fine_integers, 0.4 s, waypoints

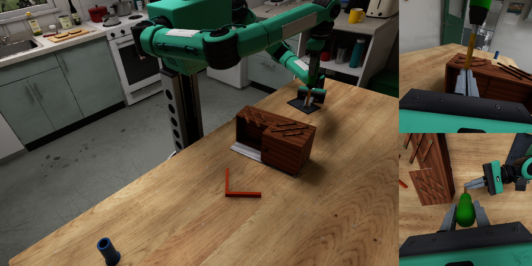R 590 125 1112, 0 0 -100, -21 98 0, 34. L 588 133 949, 34 -94 -3, -94 -34 0, 1. Base. Camera 1002 -740 1544, -63 47 -61, 65 75 -10
59002,12484,111231,-3342,31229,9,3399,58836,13302,94859,14832,-10388,14460,140,0,0,0

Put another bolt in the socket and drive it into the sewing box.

58969,12426,111570,-3338,31232,41,41,58815,13239,95022,14771,-10342,14509,0,-2,-3,-4
